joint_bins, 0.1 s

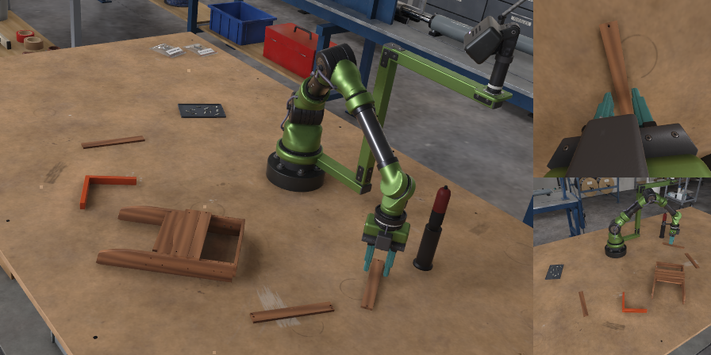R joints -54 41 25 93 -37 59 37, 142 442 797, 0 0 -100, 56 -83 0, 35. Camera 1159 1131 1696, -59 -63 -51, -77 62 11

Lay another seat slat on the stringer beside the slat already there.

127 130 127 128 128 125 130 108
